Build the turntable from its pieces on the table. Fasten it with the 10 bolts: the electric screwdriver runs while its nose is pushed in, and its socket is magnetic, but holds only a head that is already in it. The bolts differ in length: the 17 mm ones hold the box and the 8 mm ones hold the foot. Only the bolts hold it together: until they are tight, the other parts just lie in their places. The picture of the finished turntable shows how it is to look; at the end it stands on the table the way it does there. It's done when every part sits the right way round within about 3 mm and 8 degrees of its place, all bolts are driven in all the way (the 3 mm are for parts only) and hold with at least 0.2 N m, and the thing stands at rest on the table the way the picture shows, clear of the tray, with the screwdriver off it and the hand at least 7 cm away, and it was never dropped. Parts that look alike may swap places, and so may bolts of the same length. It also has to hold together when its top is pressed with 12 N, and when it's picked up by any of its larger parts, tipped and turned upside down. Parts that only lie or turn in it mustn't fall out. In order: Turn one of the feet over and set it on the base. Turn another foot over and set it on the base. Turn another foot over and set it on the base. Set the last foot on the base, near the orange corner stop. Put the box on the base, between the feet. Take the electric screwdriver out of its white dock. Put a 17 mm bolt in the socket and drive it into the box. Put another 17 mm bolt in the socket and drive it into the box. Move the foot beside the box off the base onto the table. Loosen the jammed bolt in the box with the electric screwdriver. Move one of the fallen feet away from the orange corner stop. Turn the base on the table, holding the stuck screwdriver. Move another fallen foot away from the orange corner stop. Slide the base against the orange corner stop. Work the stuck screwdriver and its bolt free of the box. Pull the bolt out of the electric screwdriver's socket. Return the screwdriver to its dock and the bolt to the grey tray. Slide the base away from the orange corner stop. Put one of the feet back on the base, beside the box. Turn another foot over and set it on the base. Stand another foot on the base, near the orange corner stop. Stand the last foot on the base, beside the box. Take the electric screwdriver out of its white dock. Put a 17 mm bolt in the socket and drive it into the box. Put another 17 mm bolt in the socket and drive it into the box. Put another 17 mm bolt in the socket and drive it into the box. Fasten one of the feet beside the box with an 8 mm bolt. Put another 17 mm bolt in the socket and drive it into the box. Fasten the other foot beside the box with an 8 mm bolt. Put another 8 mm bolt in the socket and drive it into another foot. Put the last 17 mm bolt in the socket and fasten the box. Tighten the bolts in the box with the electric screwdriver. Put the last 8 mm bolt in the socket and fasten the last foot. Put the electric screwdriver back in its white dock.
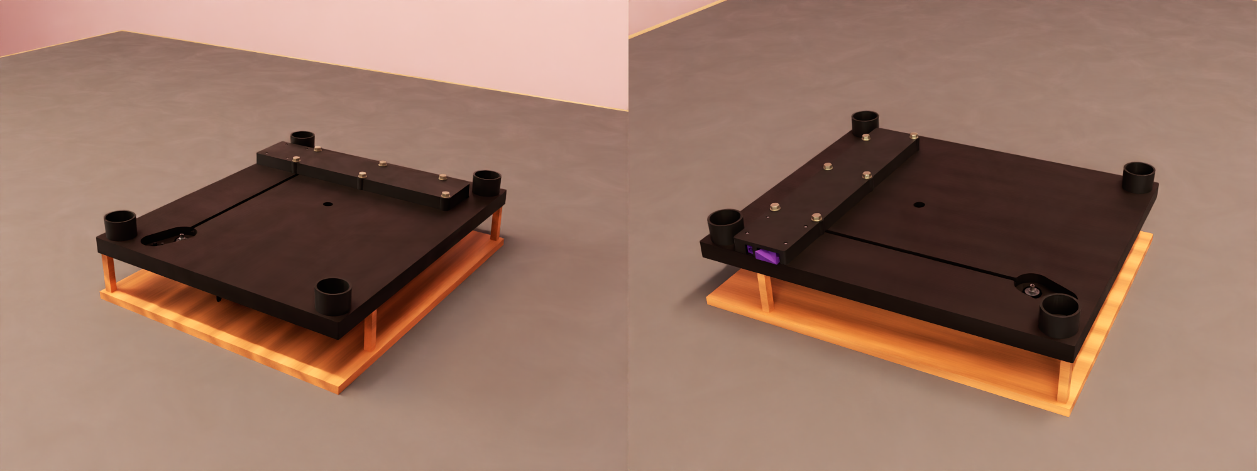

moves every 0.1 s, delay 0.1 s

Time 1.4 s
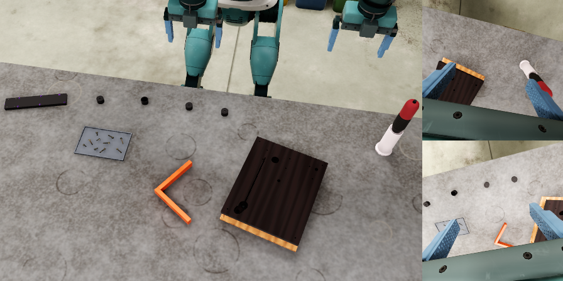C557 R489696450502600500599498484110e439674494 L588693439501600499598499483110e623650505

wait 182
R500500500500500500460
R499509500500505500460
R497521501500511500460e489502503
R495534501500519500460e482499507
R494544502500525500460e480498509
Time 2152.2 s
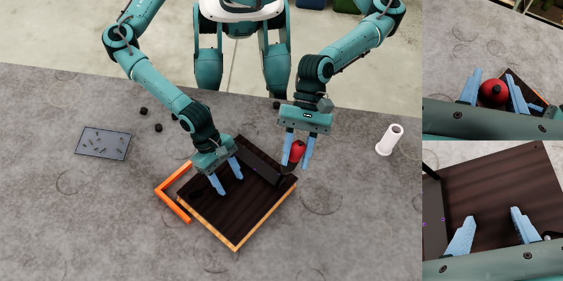C557 R515753378541580456428498430056e442704456 L548708365479561424402489518034e610685461

hold
hold
hold
hold
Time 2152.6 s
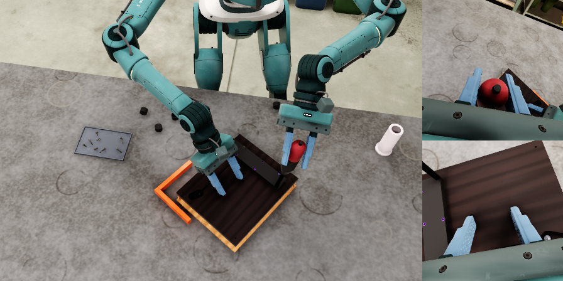C557 R515753378541580456428498430056e442704456 L548708365479561423402489518034e610685461

hold
hold
hold
hold
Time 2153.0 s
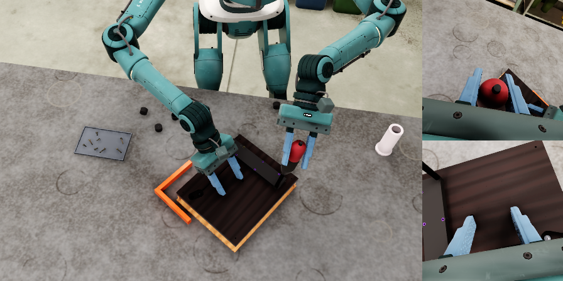C557 R515753378541580456428498430056e442704456 L548708365479561423402489518034e610685461

hold
hold
hold
hold
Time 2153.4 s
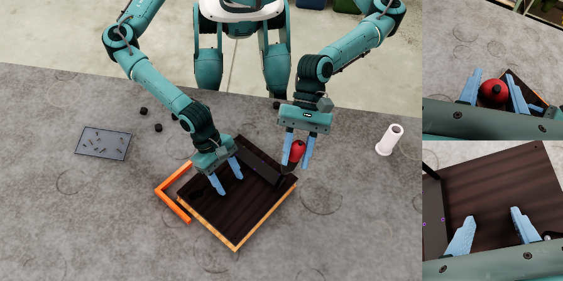C557 R515753378541580456428498430056e442704456 L548708365480561423402490517034e610685461

hold
hold
hold
hold
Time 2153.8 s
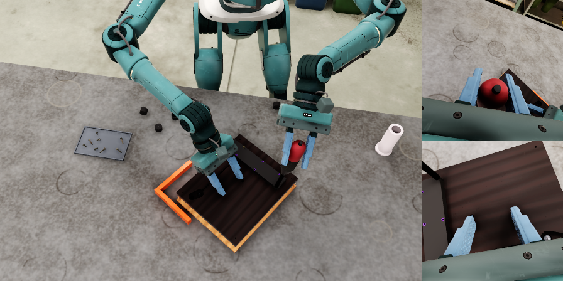C557 R515753378541580456428498430056e442704456 L548708365480561423402489517034e610685461

hold
hold
hold
hold
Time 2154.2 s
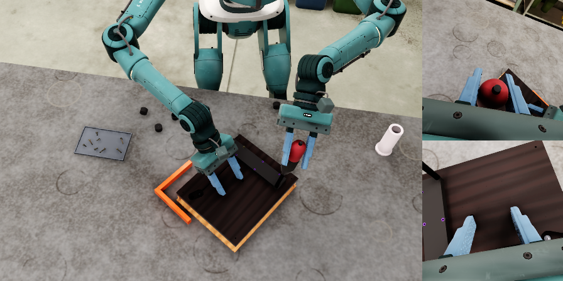C557 R515753378541580456428498430056e442704456 L548708365479561423402489518034e610685461

L503503498
L503503500498500498500
L502502502
L502502503498500497500
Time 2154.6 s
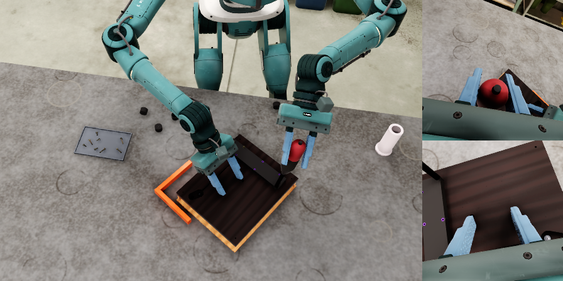C557 R515753378541580456428498430056e442704456 L548708365479560422402489518033e611685461

L502502504498500498500
L502502505498500498500
L501502504498500497500
L501502502
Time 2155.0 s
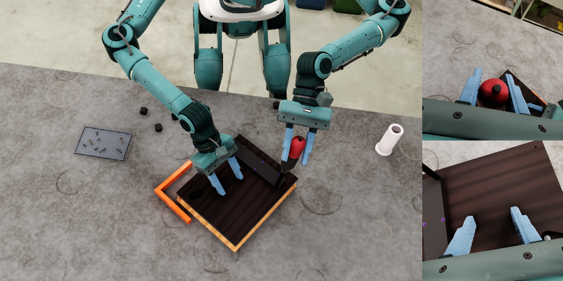C557 R515753378541580456428498430056e442704456 L548708368479556420402490519033e614686462

L501503501500499498500
L501502501
L501502501
L500502501500500498500
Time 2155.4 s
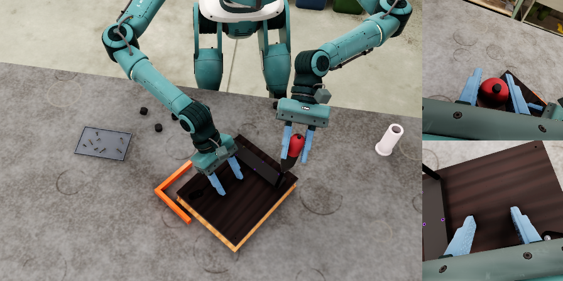C557 R515753378541580456428498430056e442704456 L548708369480555419402491518033e615686462

hold
hold
L500502500501500498500
hold
